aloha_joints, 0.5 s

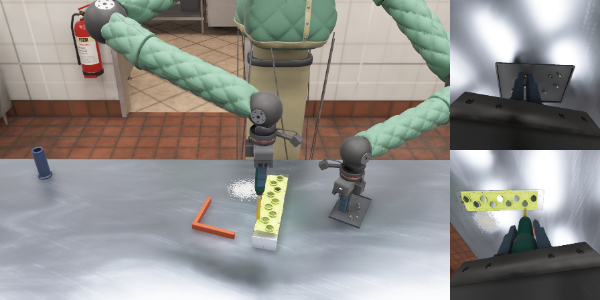R joints 80 39 -101 102 -102 74 -24, 750 -138 200, 0 1 -100, 100 -1 0, 34. L joints 42 38 -72 102 50 -83 109, 659 135 15, 1 0 -100, -75 66 -1, 6. Torso joints 847. Base. Camera 1617 -223 877, -83 -1 -56, -1 100 0
[0.727, 0.664, -1.264, 1.774, 0.881, -1.450, 1.898, 0.06, 1.399, 0.689, -1.766, 1.784, -1.779, 1.293, -0.428, 0.31, 0.847, 0.000, 0.000, 0.000]

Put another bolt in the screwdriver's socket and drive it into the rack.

[0.727, 0.664, -1.263, 1.775, 0.881, -1.450, 1.898, 0.06, 1.395, 0.691, -1.768, 1.786, -1.791, 1.286, -0.424, 0.00, 0.848, 0.000, 0.000, 0.000]
